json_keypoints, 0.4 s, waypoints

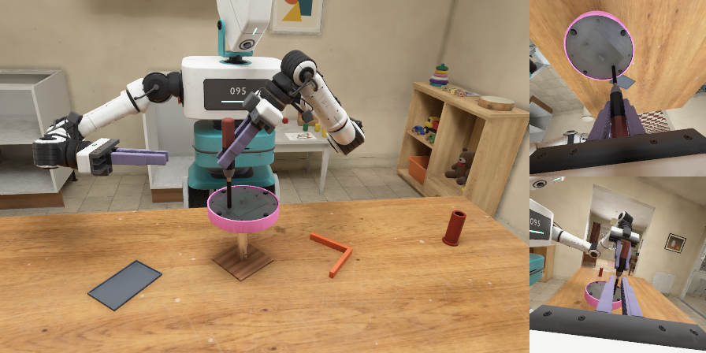R 442 -208 308, 17 99 -1, 98 -17 10, 15. L 479 -67 317, 0 -62 -79, 100 -1 0, 27. Base. Camera 1258 -123 655, -88 17 -44, 17 98 4
{"right": {"points": [422.0, -326.6, 308.5, 425.1, -205.4, 306.1, 459.3, -211.2, 309.5]}, "left": {"points": [479.6, 6.4, 411.8, 502.6, -67.5, 317.2, 455.7, -67.2, 317.2]}, "base": [0.0, 0.0, 0.000]}

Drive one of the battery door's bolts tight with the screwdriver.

{"right": {"points": [421.7, -326.4, 308.3, 424.8, -205.2, 306.0, 459.0, -211.0, 309.5]}, "left": {"points": [478.7, 7.0, 405.9, 497.6, -67.0, 311.4, 459.0, -66.8, 311.4]}}
